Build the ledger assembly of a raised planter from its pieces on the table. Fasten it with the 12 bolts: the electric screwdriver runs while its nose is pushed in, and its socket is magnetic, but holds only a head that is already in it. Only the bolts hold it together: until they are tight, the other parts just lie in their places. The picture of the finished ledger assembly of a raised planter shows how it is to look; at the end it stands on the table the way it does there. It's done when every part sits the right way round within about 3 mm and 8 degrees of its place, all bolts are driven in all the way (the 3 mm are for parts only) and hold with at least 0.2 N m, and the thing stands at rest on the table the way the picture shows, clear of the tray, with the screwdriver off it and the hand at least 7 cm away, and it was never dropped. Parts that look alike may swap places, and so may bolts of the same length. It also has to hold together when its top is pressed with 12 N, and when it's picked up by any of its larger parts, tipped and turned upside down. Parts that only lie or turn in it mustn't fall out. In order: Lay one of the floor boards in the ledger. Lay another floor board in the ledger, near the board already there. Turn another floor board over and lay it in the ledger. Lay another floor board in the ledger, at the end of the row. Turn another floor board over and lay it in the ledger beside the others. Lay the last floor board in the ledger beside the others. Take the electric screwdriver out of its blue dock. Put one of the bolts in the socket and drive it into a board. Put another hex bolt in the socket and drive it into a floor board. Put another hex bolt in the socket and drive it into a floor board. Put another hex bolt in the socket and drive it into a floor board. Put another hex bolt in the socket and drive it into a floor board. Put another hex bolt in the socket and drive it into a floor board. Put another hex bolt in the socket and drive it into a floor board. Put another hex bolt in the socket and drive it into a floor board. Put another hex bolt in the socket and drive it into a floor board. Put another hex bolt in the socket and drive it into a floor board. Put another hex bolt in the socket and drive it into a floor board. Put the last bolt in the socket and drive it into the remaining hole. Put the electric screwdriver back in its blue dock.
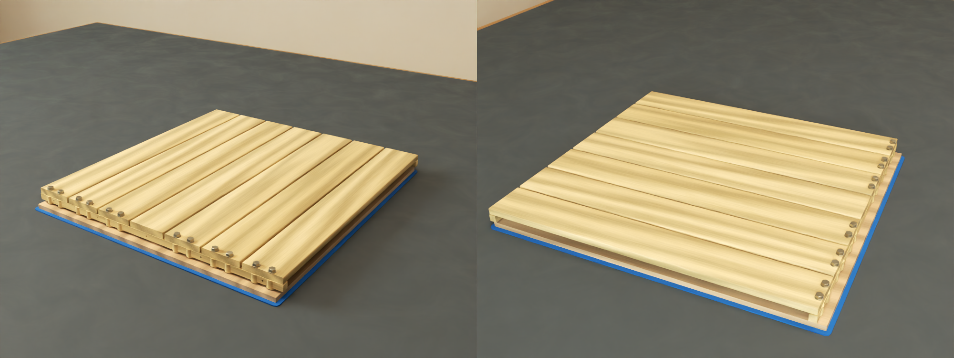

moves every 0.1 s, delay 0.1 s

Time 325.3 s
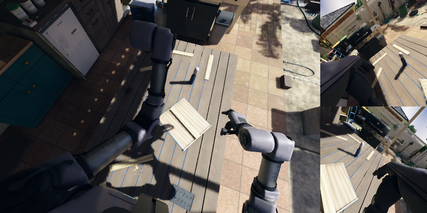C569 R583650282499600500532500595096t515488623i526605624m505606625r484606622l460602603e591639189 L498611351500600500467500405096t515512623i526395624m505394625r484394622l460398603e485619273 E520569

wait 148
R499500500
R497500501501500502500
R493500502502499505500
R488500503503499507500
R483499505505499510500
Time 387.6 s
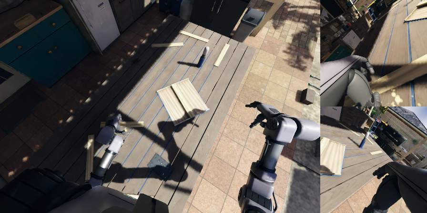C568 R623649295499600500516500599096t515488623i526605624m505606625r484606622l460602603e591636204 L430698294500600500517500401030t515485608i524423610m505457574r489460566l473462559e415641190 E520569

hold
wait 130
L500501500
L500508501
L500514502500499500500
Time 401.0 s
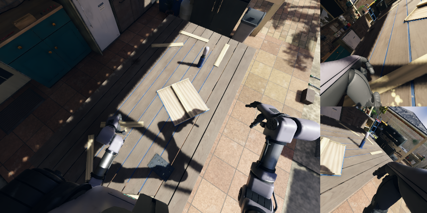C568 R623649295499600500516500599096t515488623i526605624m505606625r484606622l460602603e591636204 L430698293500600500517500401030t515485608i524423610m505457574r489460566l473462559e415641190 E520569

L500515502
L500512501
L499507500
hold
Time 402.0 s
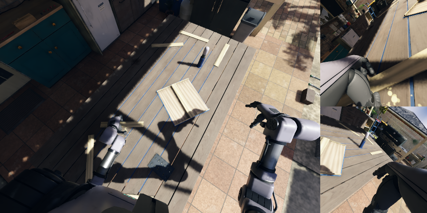C568 R623649295499600500516500599096t515488623i526605624m505606625r484606622l460602603e591636204 L430705294500600500518500402030t515485608i524423610m505457574r489460566l473462559e417642192 E520569

L501505500
L501505500
L501506499
L500500500
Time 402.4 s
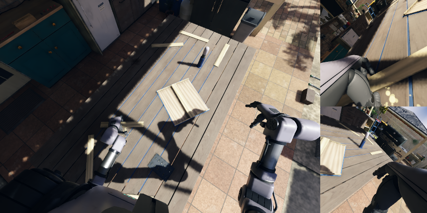C568 R623649295499600500516500599096t515488623i526605624m505606625r484606622l460602603e591636204 L430706294500600500518500402030t515485608i524423609m505457574r489460566l473462559e418643192 E520569

L500499499
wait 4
Lt500499500
L500501500i500501500
Lt501495500i500504499m500500499r500500498l500500499
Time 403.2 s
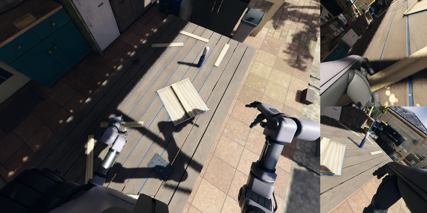C568 R623649295499600500516500599096t515488623i526605624m505606625r484606622l460602603e591636204 L430706294500600500518500402030t515484608i524423610m505457574r489460566l473462559e418642192 E520569

L500502500t501491499i499509498m500500497r500500497l500500497
Lt501487498i499513496r500500497
Lt501486497i499514496m500500497r500500497
Lt500491498i499509497m500500497r500500497l500500498
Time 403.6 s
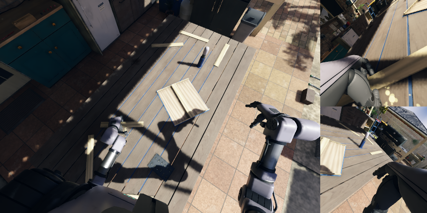C568 R623649295499600500516500599096t515488623i526605624m505606625r484606622l460602603e591636204 L430707294500600500518500402021t516478608i523429608m505457571r489460563l473462556e418643192 E520569

Lm500500497r500500497l500500498
Lt501491498m500500497r500500497l500500498
Lt502484495i499514494m500500497r500499497l500499498
Lt502481494i499518493m500500497l500499498
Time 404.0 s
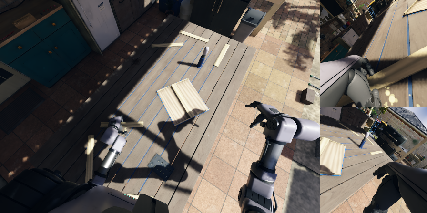C568 R623649295499600500516500599096t515488623i526605624m505606625r484606622l460602603e591636204 L430707294500600500518500402021t515478608i523429609m505456568r489460560l473462554e418643192 E520569

Lt502479493i498519492m500500497r500499498l500499498
Lm500500497r500499498l500499498
Lm500499498
Lr500499499l500499499
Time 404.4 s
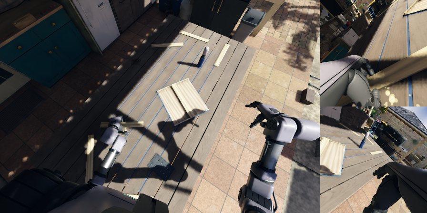C568 R623649295499600500516500599096t515488623i526605624m505606625r484606622l460602603e591636204 L430706294500600500518500402020t515478608i523429609m505456564r488458557l472461552e418643192 E520569

Lm500499499r500499499l500499499
hold
Lr500499499
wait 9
L500495500
L500486500
L500472500i498520490
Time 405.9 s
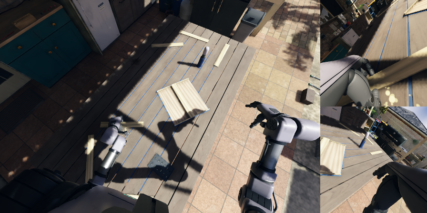C568 R623649295499600500516500599096t515488623i526605624m505606625r484606622l460602603e591636204 L430705294500600500518500402021t514477608i523429609m505455563r488457555l472460551e417642191 E520569

L500461500t504479492
L500459500
L500463500
L500475500
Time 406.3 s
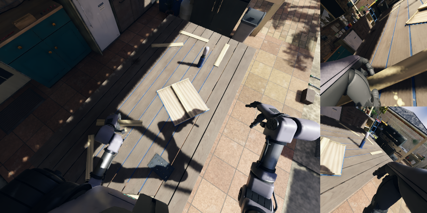C568 R623649295499600500516500599096t515488623i526605624m505606625r484606622l460602603e591636204 L430691294500600500518500402021t514477609i523429609m505455563r488457555l472460551e415641191 E520569

L500489500
hold
hold
hold
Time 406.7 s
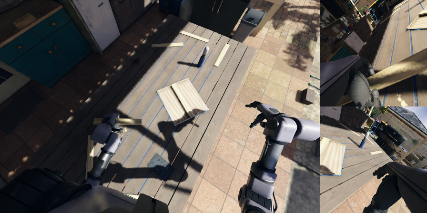C568 R623649295499600500516500599096t515488623i526605624m505606625r484606622l460602603e591636204 L430684294500600500518500402021t515478609i523429609m505455563r488457555l472460551e414641191 E520569

hold
B502496499
B504489497
B506482495
L502501500 B508475493
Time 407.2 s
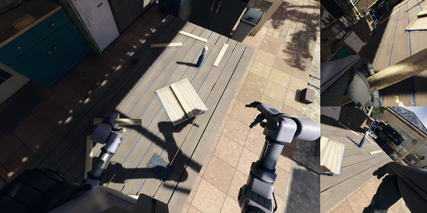C569 R624651294499600500518500598096t515488623i526605624m505606625r484606622l460602603e591638203 L431686295500600500516500401021t515478609i523429609m505455563r488457555l472460551e414643193 E520569

Lt504479492 B511469492
B513463490
B515458489
B516453487
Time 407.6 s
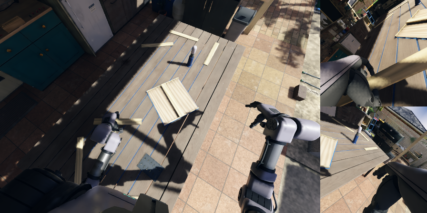C569 R622652295499600500517500599096t515488623i526605624m505606625r484606622l460602603e587639205 L429688296500600500517500401021t515478609i523429609m505455563r488457555l472460551e410645193 E520569

B517449486
B519444485
B521441484
B522438483
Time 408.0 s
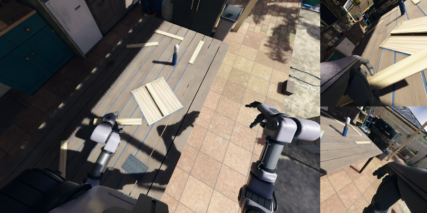C569 R627650293499600500516500599096t515488623i526605624m505606625r484606622l460602603e592637203 L434685293500600500517500402021t515478609i523429609m505455563r488457555l472460551e415642189 E520569

B522435482
B522433482
B523433482
B523433482
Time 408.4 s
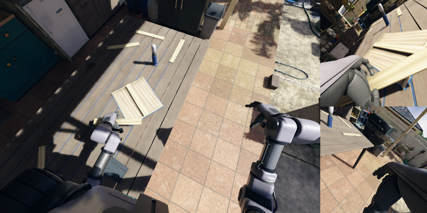C569 R624649293500600500517500599096t515488623i526605624m505606625r484606622l460602603e588637203 L432685294500600500517500401021t515478609i523429609m505455563r488457555l472460551e410642190 E520569

B523432481
B522435482
Lt504479492 B522437483
B521438483
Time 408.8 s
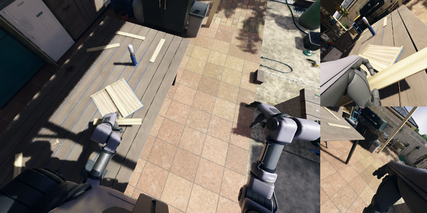C569 R626650293499600500517500598096t515488623i526605624m505606625r484606622l460602603e589637203 L433686294499600500517500401021t515478609i523429609m505455563r488457555l472460551e412642191 E520569

B520442484
B519446485
B517450486
B515454488
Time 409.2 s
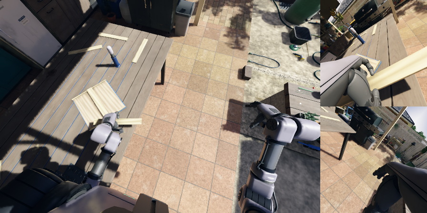C569 R636651291499600500518500598096t515488623i526605624m505606625r484606622l460602603e602638200 L443687294500600500515500401021t515478609i523429609m505455563r488457555l472460551e425644191 E520569

B514460489
B512466491
B510472492
B508478494
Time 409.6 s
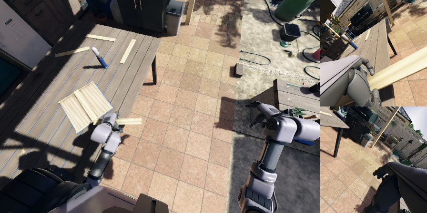C570 R625653291499600500517500598096t515488623i526605624m505606625r484606622l460602603e590640201 L432688293500600500517500401021t515478609i523429609m505455563r488457555l472460551e413645189 E520569

B506485496
B503491498
hold
hold
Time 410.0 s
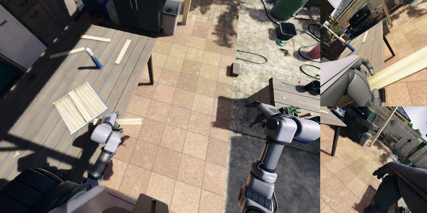C569 R627645295499600500516500599096t515488623i526605624m505606625r484606622l460602603e596632204 L435680293500600500518500402021t515478609i523429609m505455563r488457555l472460551e419637190 E520569

hold
hold
hold
hold
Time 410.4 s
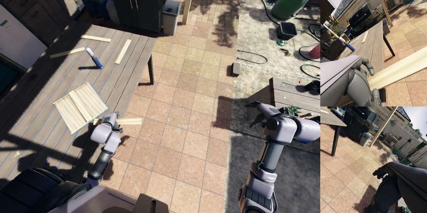C569 R623650295499600500515500599096t515488623i526605624m505606625r484606622l460602603e591637204 L430686293500600500518500402021t515478609i523429609m505455563r488457555l472460551e414643190 E520569

hold
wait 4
L496500501500497500500
L487500504500491499500
L479499506500485499500
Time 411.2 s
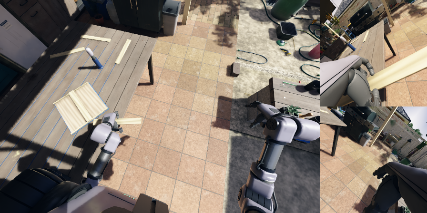C569 R627645295499600500516500599096t515488623i526605624m505606625r484606622l460602603e596632204 L433680294500600500522500402021t515478609i523429609m505455563r488457555l472460551e418637191 E520569

L474499507499483499500
L475499508499482499500
L475499508499482499500
L476499507499482499500
